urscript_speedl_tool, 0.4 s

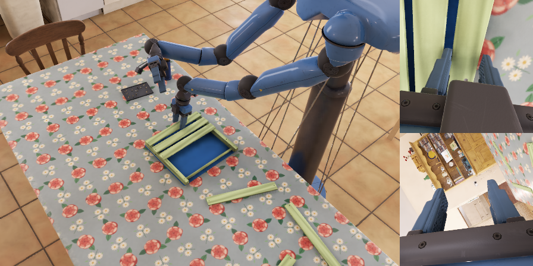R -138 1087 1263, 20 16 -97, 28 94 21, 58. L -65 1367 1316, -13 99 -11, -65 0 76, 42. Base. Camera 1414, 2 74 68, 100 -2 0

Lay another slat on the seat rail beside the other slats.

speedl(in_tool([0.000, 0.000, 0.000, 0.00, 0.00, 0.00]), a=5) # right
rq_move(97) # right
speedl(in_tool([-0.009, 0.005, -0.100, -0.13, 0.03, 0.48]), a=5) # left
rq_move(97) # left
set_base([0.000, 0.000, 0.000])
